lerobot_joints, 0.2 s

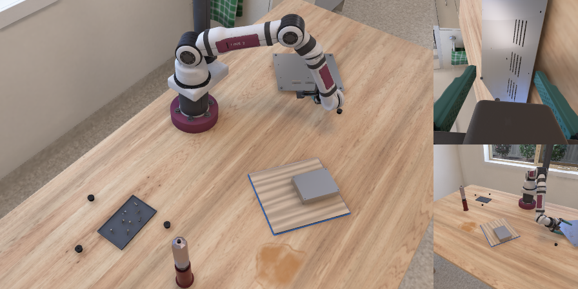R joints -28 64 86 42 85 -83, 264 376 51, -55 69 -47, 29 -37 -88, 80. Camera 638 -694 986, -39 50 -77, 78 62 1
{"j1.pos": -27.7, "j2.pos": 64.3, "j3.pos": 85.7, "j4.pos": 41.6, "j5.pos": 84.5, "j6.pos": -83.3, "grip.pos": 100}

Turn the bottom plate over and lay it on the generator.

{"j1.pos": -28.2, "j2.pos": 64.7, "j3.pos": 85.6, "j4.pos": 42.4, "j5.pos": 84.6, "j6.pos": -83.7, "grip.pos": 100}
